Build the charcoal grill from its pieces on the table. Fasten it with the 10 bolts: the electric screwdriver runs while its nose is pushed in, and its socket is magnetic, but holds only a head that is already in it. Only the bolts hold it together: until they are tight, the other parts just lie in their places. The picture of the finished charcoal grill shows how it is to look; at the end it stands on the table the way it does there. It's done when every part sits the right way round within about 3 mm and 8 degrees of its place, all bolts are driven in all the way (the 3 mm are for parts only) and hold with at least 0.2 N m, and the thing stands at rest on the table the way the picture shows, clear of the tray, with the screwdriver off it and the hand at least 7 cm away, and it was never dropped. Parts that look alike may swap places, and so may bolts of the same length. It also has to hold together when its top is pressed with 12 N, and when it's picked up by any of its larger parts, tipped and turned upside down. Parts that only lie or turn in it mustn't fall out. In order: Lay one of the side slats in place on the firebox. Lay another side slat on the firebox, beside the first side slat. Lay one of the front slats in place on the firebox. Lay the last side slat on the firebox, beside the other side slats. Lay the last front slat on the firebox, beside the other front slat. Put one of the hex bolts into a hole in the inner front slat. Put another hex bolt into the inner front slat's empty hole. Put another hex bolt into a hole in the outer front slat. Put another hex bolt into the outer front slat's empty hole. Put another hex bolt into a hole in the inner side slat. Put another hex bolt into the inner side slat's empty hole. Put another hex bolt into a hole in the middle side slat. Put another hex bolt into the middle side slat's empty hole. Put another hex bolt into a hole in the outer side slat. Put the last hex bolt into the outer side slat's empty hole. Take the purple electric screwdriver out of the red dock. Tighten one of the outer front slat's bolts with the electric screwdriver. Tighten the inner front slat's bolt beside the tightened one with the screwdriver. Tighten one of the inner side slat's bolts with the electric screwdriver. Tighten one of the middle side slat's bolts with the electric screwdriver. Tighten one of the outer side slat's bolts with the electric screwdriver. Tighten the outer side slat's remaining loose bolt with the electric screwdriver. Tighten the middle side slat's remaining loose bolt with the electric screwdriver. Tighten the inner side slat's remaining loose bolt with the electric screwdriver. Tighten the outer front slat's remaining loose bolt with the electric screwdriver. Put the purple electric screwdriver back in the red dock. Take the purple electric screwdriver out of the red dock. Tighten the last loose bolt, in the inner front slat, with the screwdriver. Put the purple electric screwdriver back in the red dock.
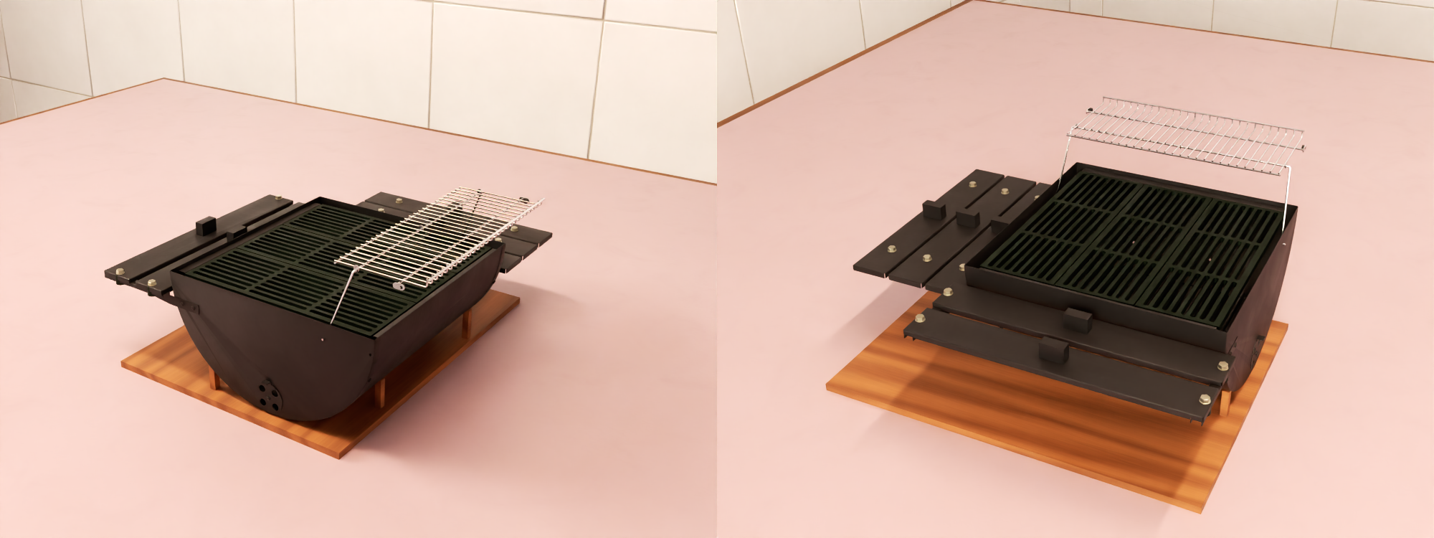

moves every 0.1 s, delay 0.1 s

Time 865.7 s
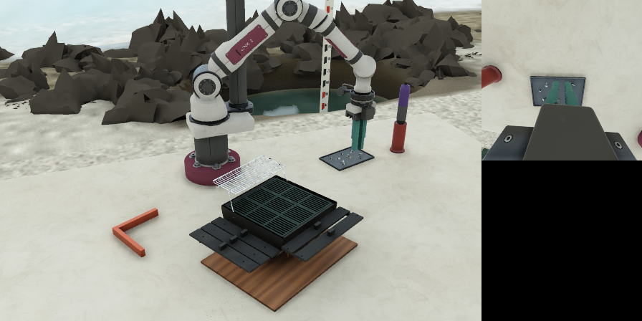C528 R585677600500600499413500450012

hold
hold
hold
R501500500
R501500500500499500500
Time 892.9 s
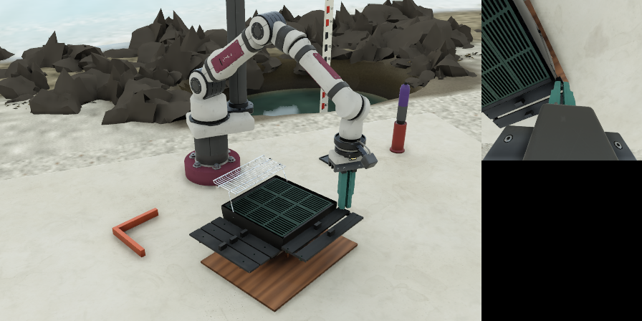C528 R558667506499600500596501526005

R499502501
hold
R500502500
hold
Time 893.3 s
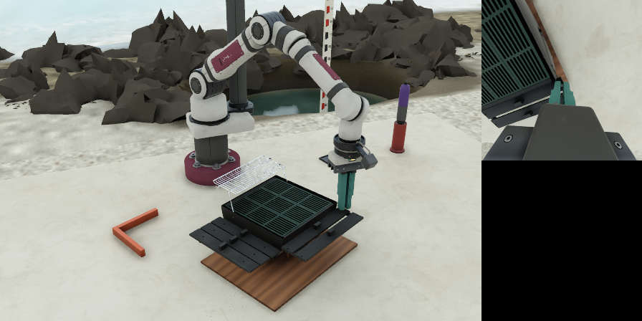C528 R558668506500600499596501527005

R500502501
hold
hold
R499502500
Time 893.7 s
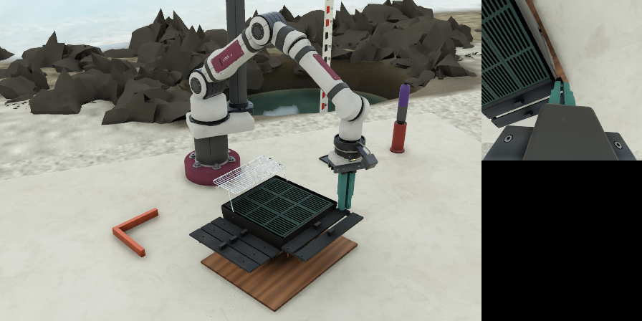C528 R558668506499600499596501527005

R500502500
hold
hold
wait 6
R500502500500510500500
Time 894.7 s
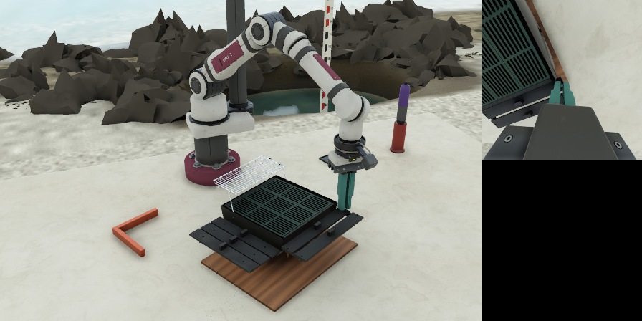C528 R558668506499600500596501527005

R500502500500531500500
R500502500500546500500
R500502500500552500500
R500501500500553500500
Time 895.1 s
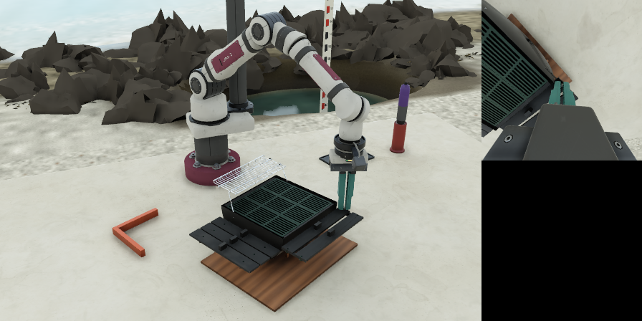C528 R558668506499600500599501488005

R500501500500553500500
R500501500500553500500
R500501500500552500500
R500501500499553500500
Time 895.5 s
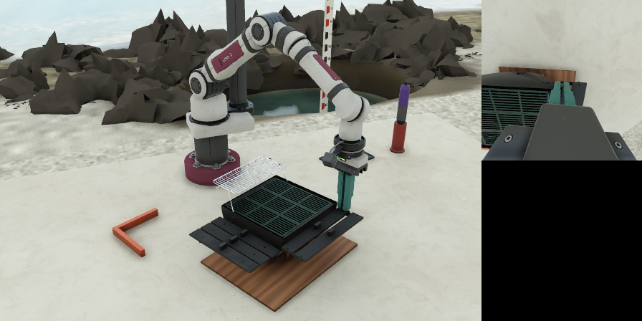C528 R558668506500600501561501421005

R500501500499553500500
R500501500500553500500
R500501500500553499500
R501501500500552499500
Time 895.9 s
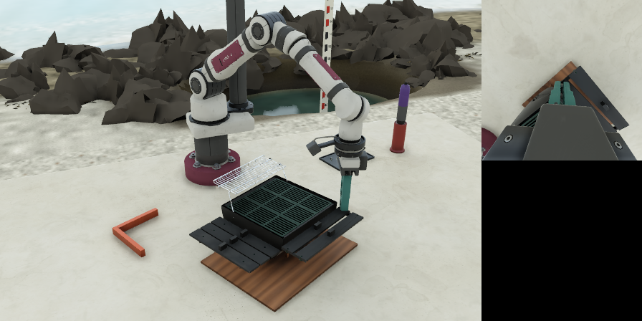C528 R557668506500600500486500401005

R501501500500552500500
R500501500500553500500
R500501500500553499500
R501501500500552499500
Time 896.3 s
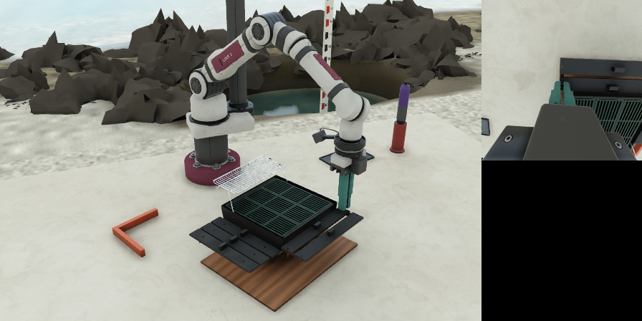C528 R558668507500600500419500441005

R501501500500552500500
R501501500500552500500
R500501500500553499500
R500501500500553499500
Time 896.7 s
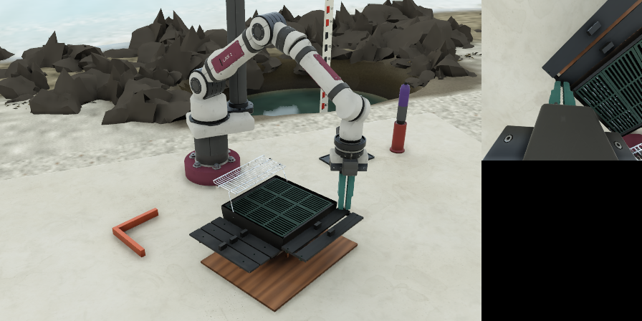C528 R558668507500600500401500516005

R501501500500552499500
R501501500500552500500
R500501500500552500500
R500501500500552499500
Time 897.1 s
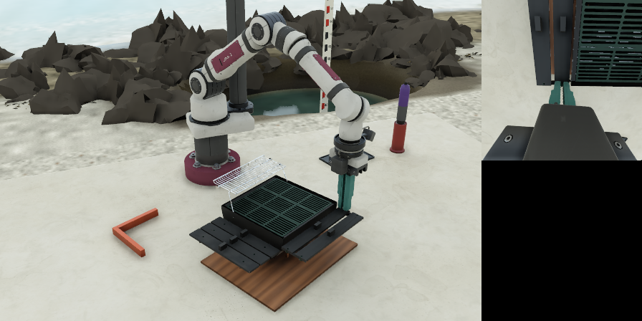C528 R558668507500600500443500582005

R500501500500552499500
R500501500500552500500
R501501500500552500500
R501501500500552500500
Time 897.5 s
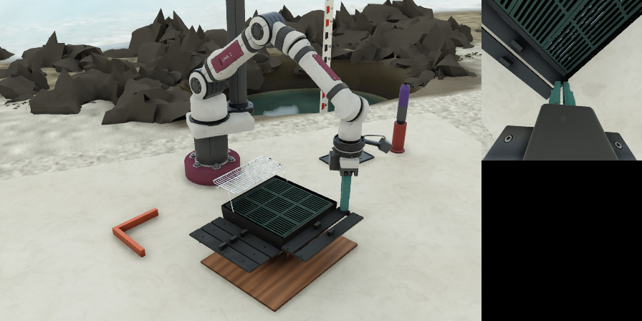C528 R558668506500600500518500598005

R501501500500553500500
R500501500500543500500
R500499500500521500500
R500498500
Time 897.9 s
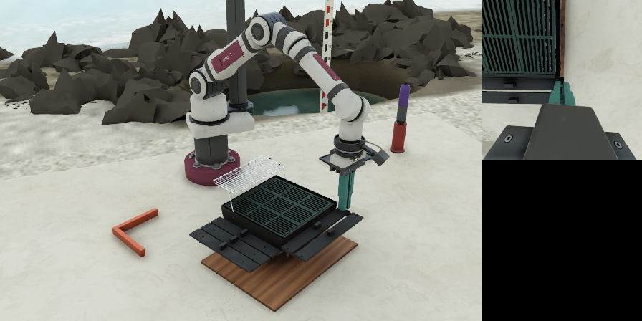C528 R558668506500600500579500561005

hold
R500498500500500500500
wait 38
R500498500500500500514
R500498500500500500505
R500499501
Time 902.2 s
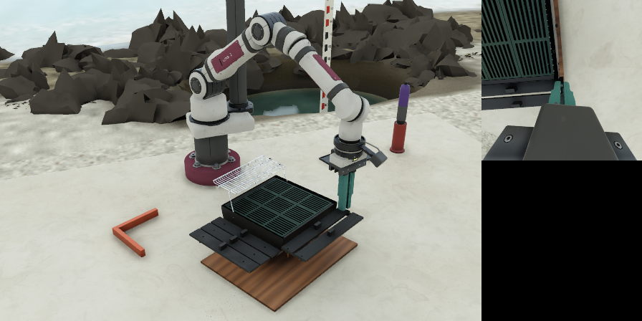C528 R558668506500600500582500557010

hold
hold
hold
R500496500
R501487502500498500500
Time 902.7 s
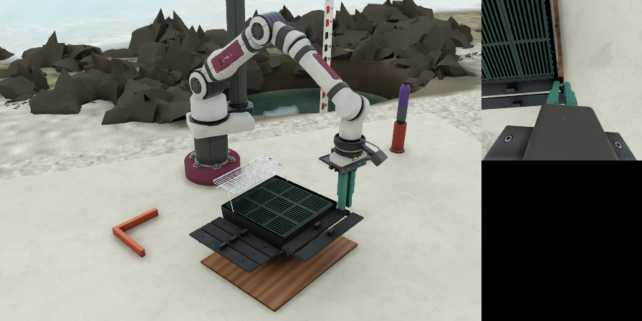C528 R558668506500600500582500557009

R502481507500491500500
R504482517500482501500
R507488526501473501500
R509493533501466501500
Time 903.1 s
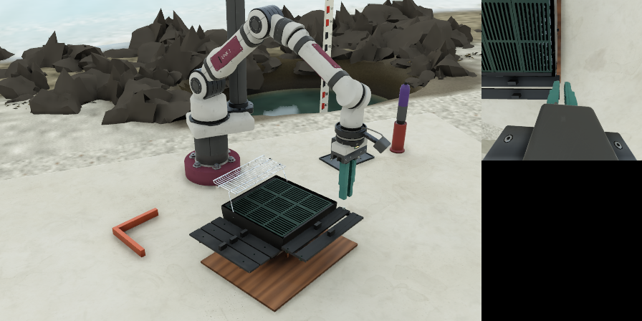C528 R559661510499600499573501568009

R511497536501463502500
R512499536502461502500
R511501535502461502500
R511503536501461502500
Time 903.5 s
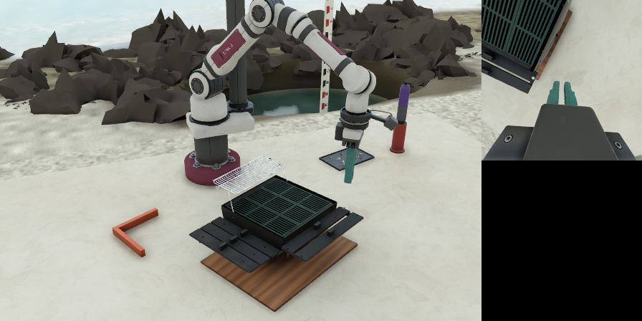C528 R564659525497600499527501596009

R511504536501461502503
R511504536501462502500
R511504536500462502500
R510505536500461501500
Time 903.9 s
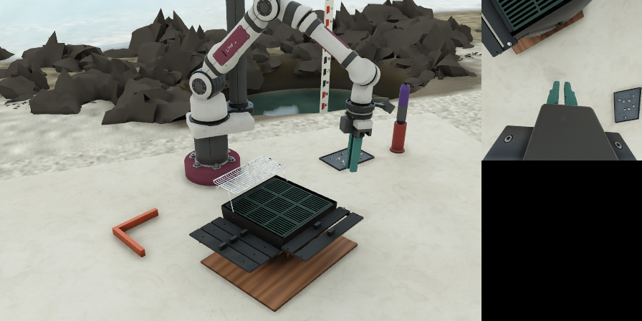C528 R569660541495600497469501595012

R511507536500461501500
R511508536500462501500
R510508535500462501500
R510508535500462501500
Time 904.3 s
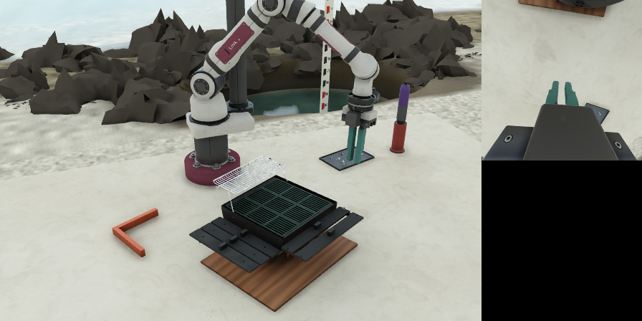C528 R573663557496600492422501562012

R510509536499462501500
R511509536499462500500
R511509536499462500500
R511509536499462500500
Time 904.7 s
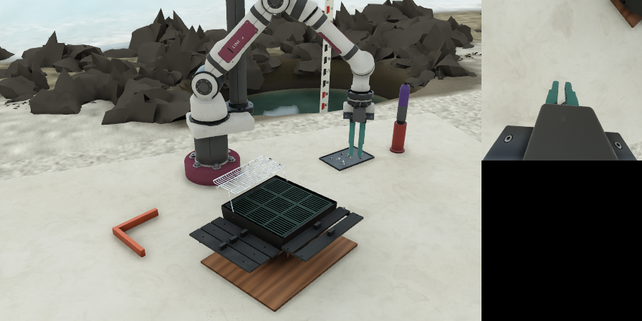C528 R577667572499599489400501509012

R510509536500462500500
R510510536500462499500
R511511536500462499500
R512511536500462499500
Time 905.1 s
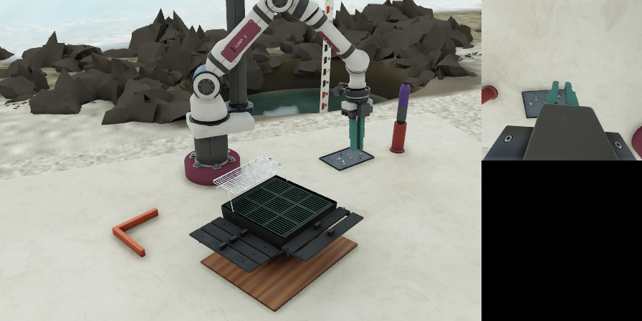C528 R582671588506599488412500452012

R512512535500462498500
R510513535500464498500
R509514533500466499500
R510514528500470499500
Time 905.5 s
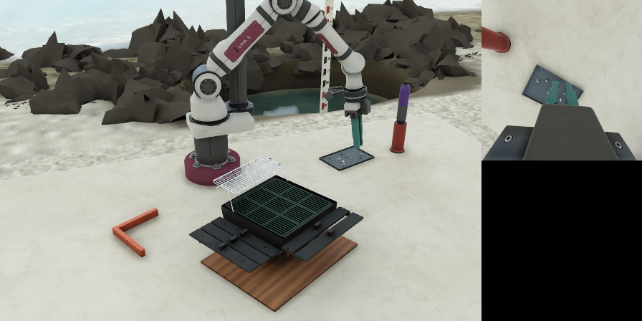C528 R586676603514599492452500413012

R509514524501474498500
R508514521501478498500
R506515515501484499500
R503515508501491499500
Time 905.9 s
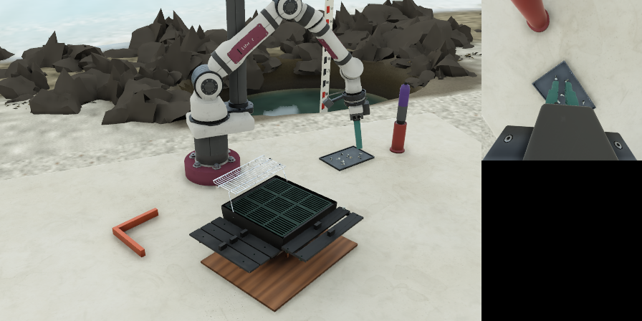C528 R590682614517599498490500400012

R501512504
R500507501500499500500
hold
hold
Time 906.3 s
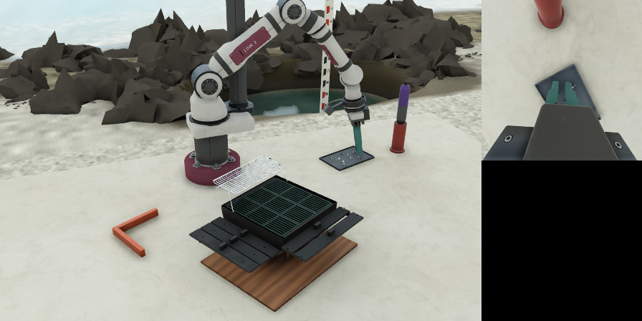C528 R590688616517598500499500400012

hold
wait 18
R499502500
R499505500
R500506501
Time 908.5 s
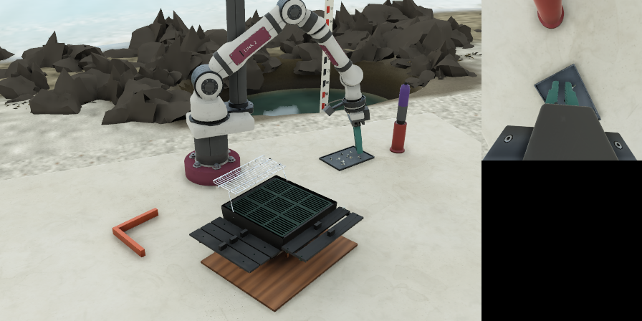C528 R590688616517598500499500400012

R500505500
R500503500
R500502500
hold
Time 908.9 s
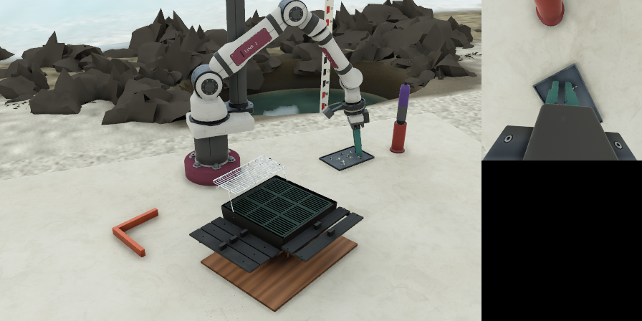C528 R590690616517598500499500400012

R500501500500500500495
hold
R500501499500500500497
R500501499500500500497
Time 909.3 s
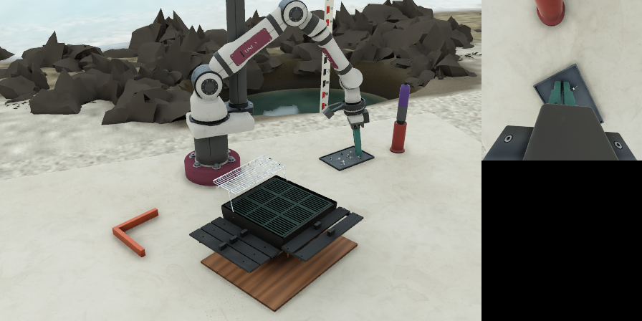C528 R590690617517598500499501400002

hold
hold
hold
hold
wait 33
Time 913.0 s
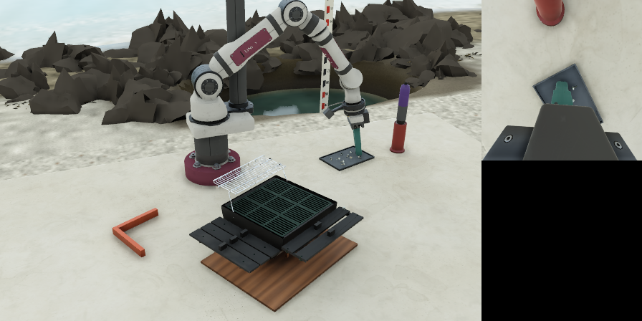C528 R590690616517598500499501400000

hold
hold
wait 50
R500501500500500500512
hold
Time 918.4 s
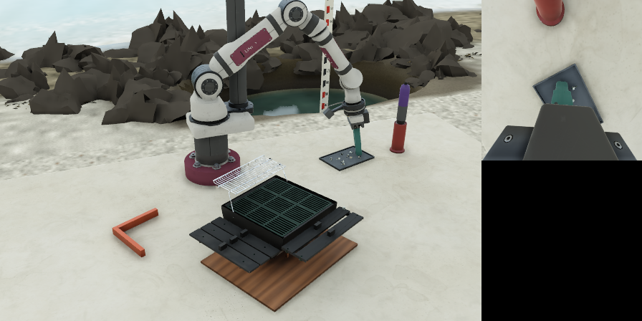C528 R590690616517598500499501400000

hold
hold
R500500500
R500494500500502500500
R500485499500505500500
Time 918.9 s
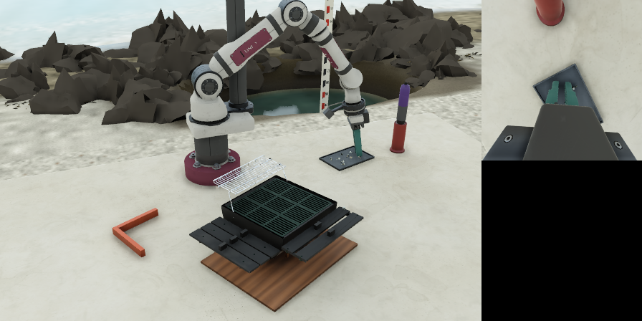C528 R590690616517599500498501400012

R500484498500513500500
R499488496500523500500
R499493494500531500500
R499495493500536500500
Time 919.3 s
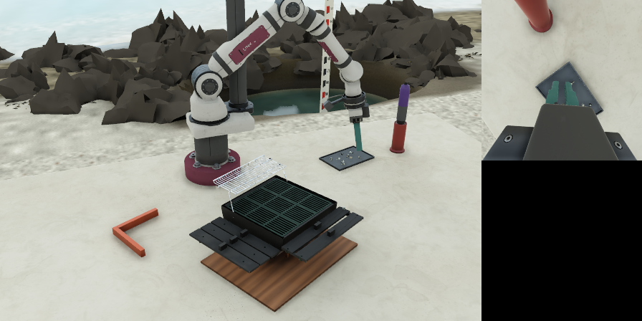C528 R590684616517598497479501402012

R499497493500536500500
R498500494500534500500
R499503495500529500500
R499505495500524500500
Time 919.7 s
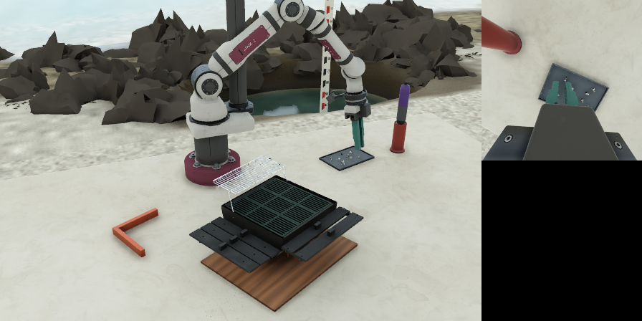C528 R590683613513598489432501427012

R499508496500517500500
R499511498500509500500
R500509499500504500500
hold
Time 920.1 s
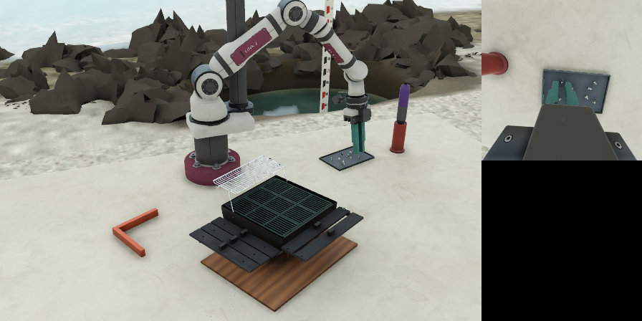C528 R589686611509599486415501447012

R500501500
hold
hold
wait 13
R500503500
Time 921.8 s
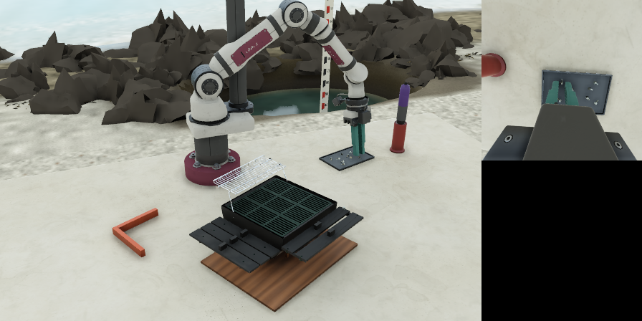C528 R589687611510599486415501448012

R500506500500501500500
R500506500
R501504500
R501503500
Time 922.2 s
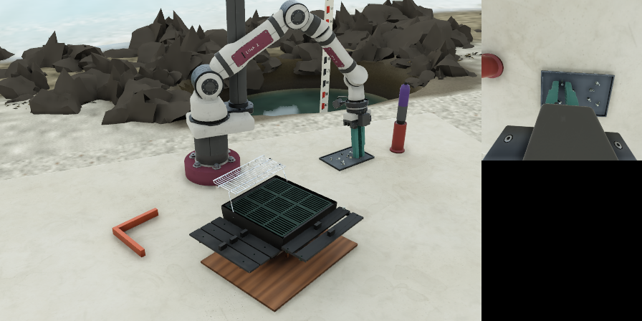C528 R589690611509599486414501449012

R500502499
hold
hold
R499501500500500500495
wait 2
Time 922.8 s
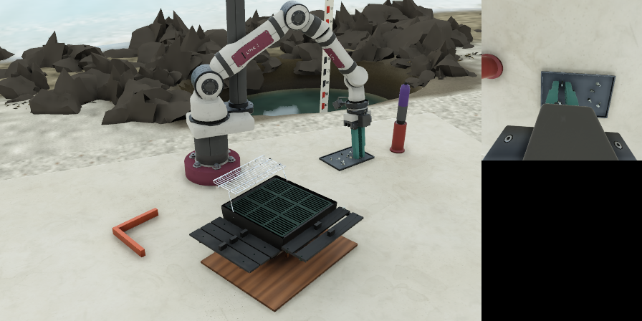C528 R589690611509599486414501449012

R501501500500500500497
hold
R500501500500500500497
hold
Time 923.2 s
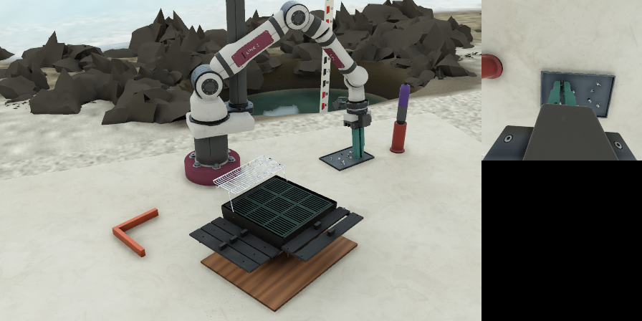C528 R589690611509599486414501449006

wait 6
R499497500499499500500
R498488499499498501500
R496482495498495503500
R491483489495488508500
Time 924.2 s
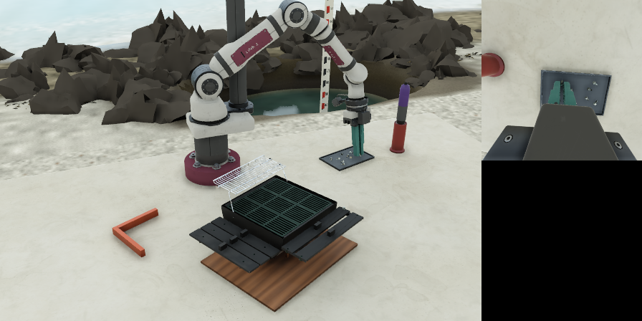C528 R589687611509598485415499447006

R486486483492481513500
R483489478490476516500
R480492474490474519500
R479493473491473522500
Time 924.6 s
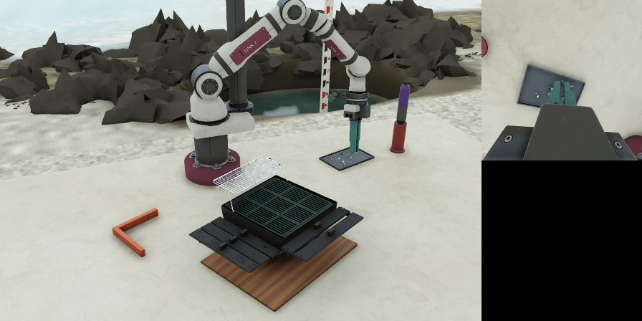C528 R582681603496597474437478425006

R478494473491473523500
R478496473492473524500
R479497472493474525500
R479498472494475526500
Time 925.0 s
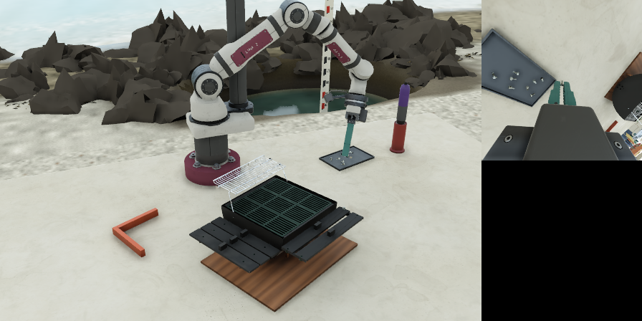C528 R572678589476587457490453412006

R479498472496476527500
R479500471497477528500
R478501471497478528500
R478502472498479529500
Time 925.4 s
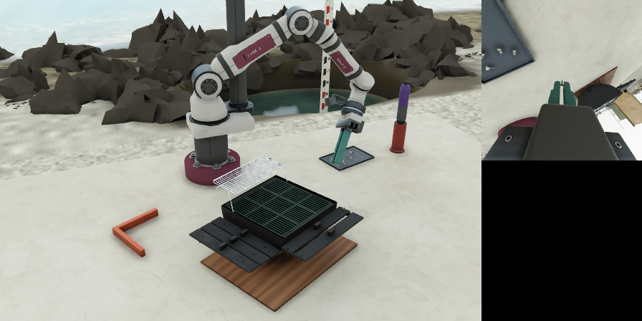C528 R564678578463574444533454417006

R479503474499481529500
R480504475500484527500
R482506476500486525500
R484508478500488523500
